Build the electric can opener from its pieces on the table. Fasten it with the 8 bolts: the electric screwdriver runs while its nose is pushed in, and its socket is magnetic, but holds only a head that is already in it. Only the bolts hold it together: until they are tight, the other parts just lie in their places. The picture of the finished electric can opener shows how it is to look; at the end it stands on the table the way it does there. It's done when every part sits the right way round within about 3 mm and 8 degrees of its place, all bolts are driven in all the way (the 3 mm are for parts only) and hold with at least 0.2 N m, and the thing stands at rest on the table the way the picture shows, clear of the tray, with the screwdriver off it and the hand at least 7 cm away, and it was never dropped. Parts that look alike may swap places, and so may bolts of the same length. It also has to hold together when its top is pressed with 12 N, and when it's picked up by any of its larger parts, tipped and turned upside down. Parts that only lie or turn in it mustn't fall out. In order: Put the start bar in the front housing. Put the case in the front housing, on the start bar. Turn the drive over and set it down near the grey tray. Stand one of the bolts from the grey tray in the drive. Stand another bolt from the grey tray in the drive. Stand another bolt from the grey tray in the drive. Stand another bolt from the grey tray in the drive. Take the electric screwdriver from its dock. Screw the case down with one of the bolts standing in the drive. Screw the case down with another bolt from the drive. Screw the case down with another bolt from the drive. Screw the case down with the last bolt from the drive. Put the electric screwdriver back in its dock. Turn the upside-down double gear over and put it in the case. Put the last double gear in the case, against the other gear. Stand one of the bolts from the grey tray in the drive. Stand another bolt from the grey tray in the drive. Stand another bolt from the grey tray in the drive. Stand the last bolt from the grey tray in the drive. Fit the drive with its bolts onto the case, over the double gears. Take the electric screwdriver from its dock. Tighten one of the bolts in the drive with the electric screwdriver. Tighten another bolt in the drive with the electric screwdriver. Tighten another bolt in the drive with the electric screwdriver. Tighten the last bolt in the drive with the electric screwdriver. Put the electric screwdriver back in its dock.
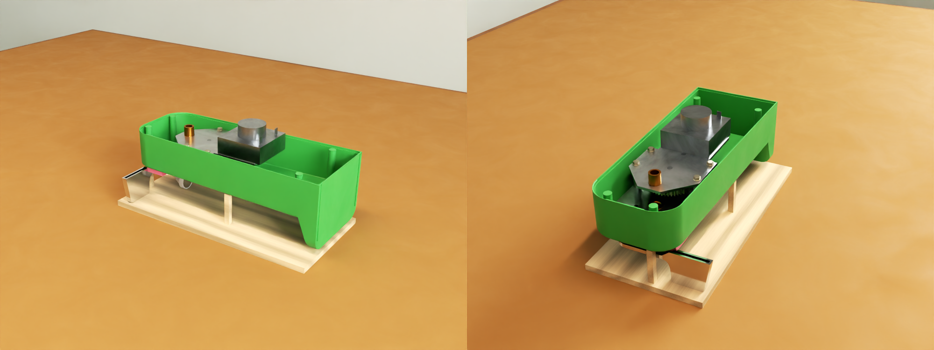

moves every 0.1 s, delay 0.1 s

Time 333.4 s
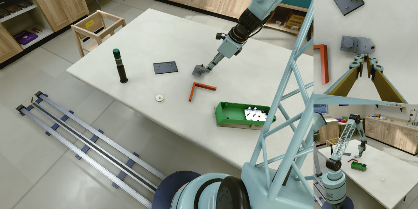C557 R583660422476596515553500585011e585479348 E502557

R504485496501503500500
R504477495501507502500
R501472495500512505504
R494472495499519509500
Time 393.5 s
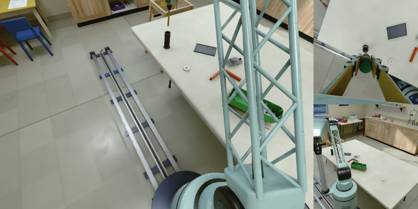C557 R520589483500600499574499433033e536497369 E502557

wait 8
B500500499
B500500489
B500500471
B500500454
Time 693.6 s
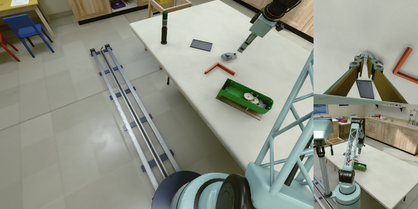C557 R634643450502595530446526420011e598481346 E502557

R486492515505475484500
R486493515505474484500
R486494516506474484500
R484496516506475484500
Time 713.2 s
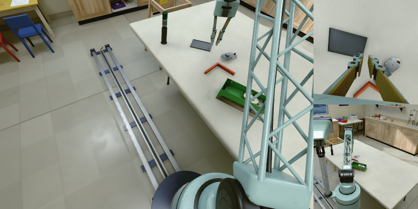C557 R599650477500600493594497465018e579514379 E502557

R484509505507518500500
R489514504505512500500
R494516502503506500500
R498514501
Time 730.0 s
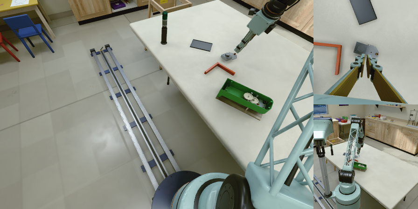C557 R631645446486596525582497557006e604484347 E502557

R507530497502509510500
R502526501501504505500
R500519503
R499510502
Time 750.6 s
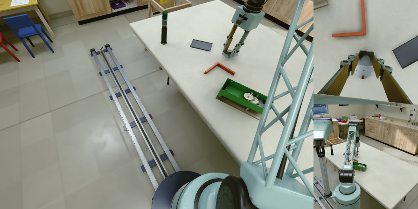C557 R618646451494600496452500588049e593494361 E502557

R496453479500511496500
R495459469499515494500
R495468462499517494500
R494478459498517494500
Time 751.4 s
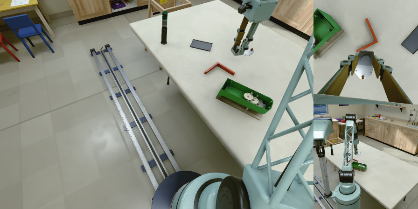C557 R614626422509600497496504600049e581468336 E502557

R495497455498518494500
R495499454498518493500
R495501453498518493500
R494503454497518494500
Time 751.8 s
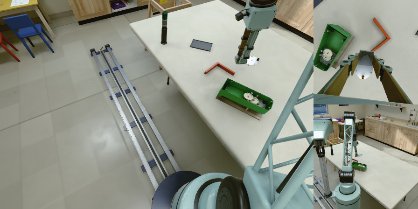C557 R613626406516599494519503598049e578462329 E502557

R494505453497518494500
R494508452497518494500
R493509451498518494500
R494509453498515495500
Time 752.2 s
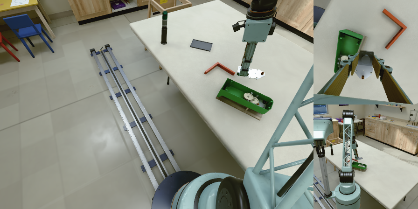C557 R610629384522597488546501589049e573457321 E502557

R494509455498513496500
R495508463498509497500
R496507471498506498500
R497505480
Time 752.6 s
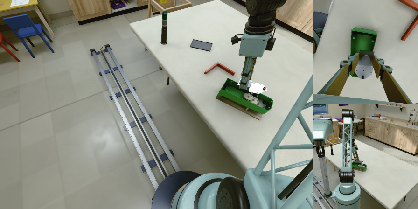C557 R608633368525596484558499582049e572454317 E502557

R498504488
R499500495
hold
hold
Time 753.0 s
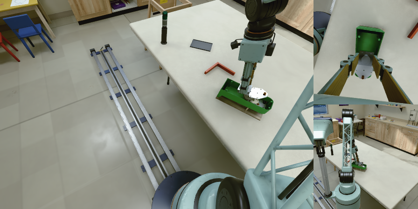C557 R608634365524595483559500581049e572454317 E502557

hold
hold
hold
hold
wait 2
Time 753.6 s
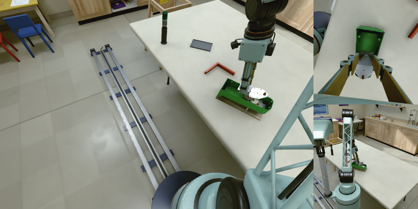C557 R608634365524595483559500581049e572454317 E502557

hold
hold
hold
R500499500499500499500
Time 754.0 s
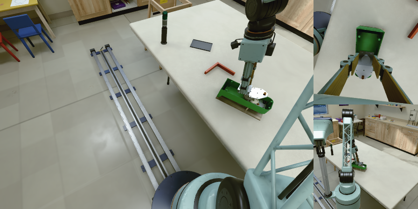C557 R608634365524595483559500581049e572454317 E502557

hold
hold
hold
R500501500
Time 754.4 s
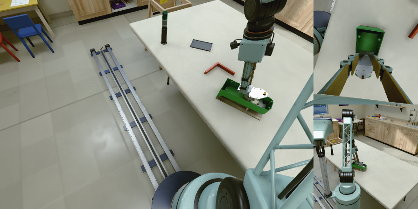C557 R608635365525595482558500581049e572455318 E502557

R500506500500500500500
R500508501
R500506501
R499502500
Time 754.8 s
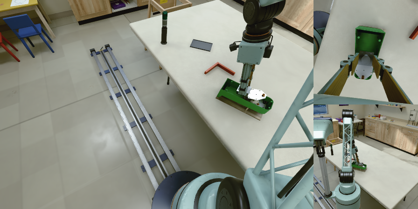C557 R608638365524595482559500581049e572456320 E502557

hold
hold
hold
hold
hold
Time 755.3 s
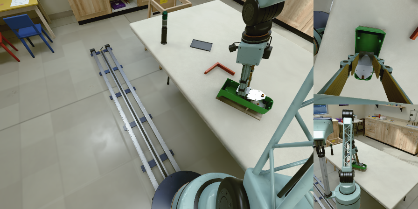C557 R608638365524595482559500581049e572456320 E502557

hold
hold
hold
hold
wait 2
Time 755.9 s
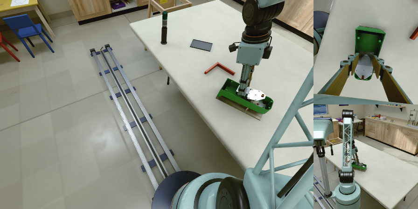C557 R608638365524595482559500581049e572456320 E502557

hold
hold
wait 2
R500500501
R500502501
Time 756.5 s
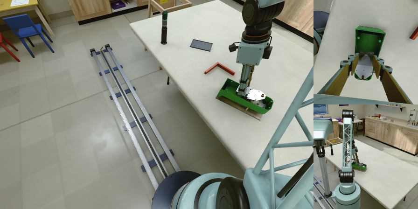C557 R608638365524595482559500581049e572456321 E502557

R500503501
R500503501
R500502501
R500502500
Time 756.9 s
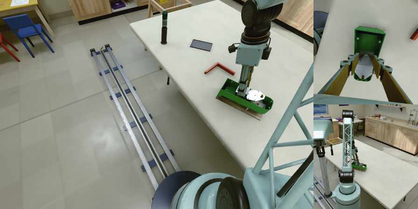C557 R608640366524595482558500581049e573458322 E502557

R501501500
hold
R501499499
hold
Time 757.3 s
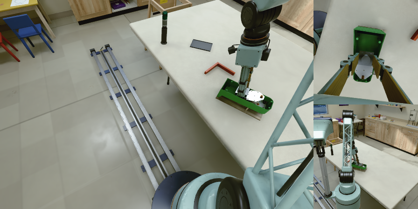C557 R608641366524595482559500581049e573458323 E502557

hold
R500498500
R501498499
hold
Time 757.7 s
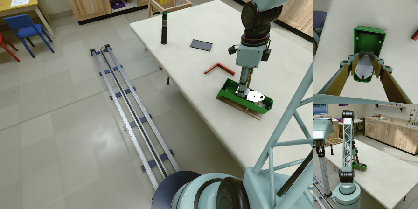C557 R608641365524595482558500581049e573458323 E502557

hold
R500498500
hold
hold
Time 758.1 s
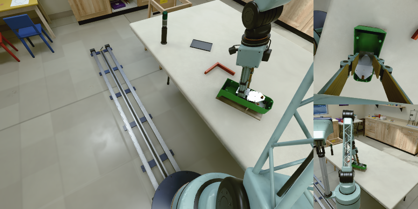C557 R609641365524595482559500581049e574458323 E502557

hold
hold
hold
hold
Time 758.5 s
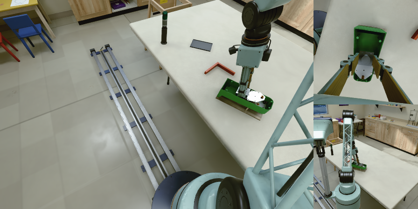C557 R609641365524595482559500581049e574458323 E502557

hold
hold
hold
hold
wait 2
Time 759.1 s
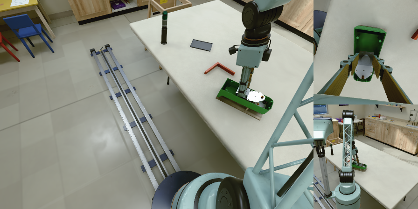C557 R609641365524595482559500581049e574458323 E502557

hold
R500498500501500500500
R500498500502500502500
R501498499503500504500
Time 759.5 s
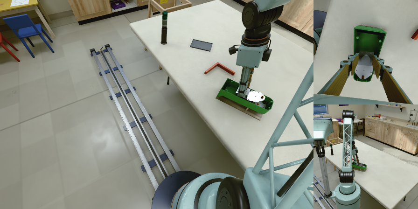C557 R609641365524596483558500581049e574457322 E502557

R502498499504500506500
R502497498504500507500
R502496497505500508500
R502497497505500507500
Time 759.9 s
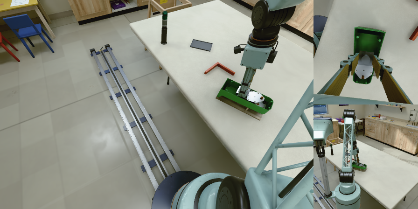C557 R609641365516598489558500581049e578455316 E502557

R503497498505500506500
R502497499504501506500
R502497499503501505500
R501498500502500504500
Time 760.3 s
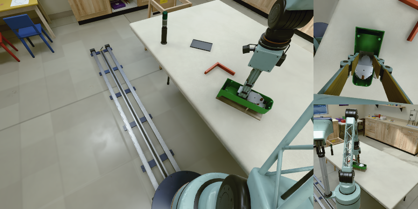C557 R610640364506600496559500581049e582453311 E502557

R501498499501500502500
hold
R501499500
hold
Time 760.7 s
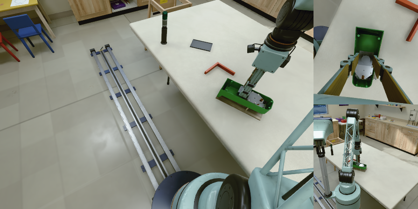C557 R611640364503600497559500581049e584453311 E502557

R499500500
hold
R499500499
R501500499
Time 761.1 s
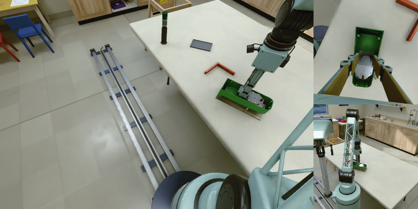C557 R611640364504600497559500581049e583453311 E502557

R501500500501500501500
R500500500501500501500
R500500500501500501500
R500500499501500502500
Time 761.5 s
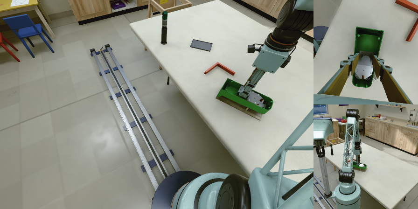C557 R611640364503600498559500581049e584453310 E502557

R501500500
R501500500501500502500
R501501500501500501500
R501501499502500501500
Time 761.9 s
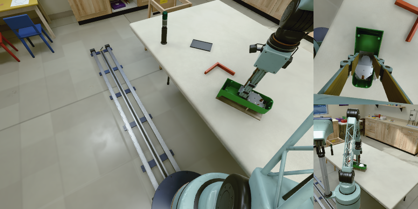C557 R611639363500600499559501581049e585453309 E502557

hold
hold
hold
hold
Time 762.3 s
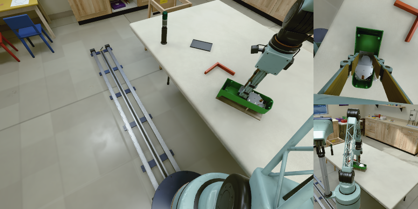C557 R611640363499600501559500581049e586453309 E502557

R500500500
hold
hold
hold
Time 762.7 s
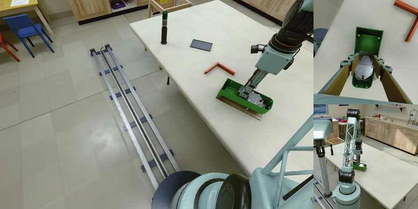C557 R611640363500600501559500581049e586453309 E502557

hold
hold
hold
hold
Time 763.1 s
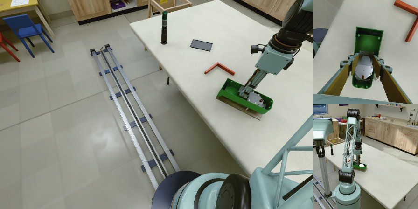C557 R611640363500600501559500581049e586453309 E502557

hold
hold
hold
R500499500498500498500
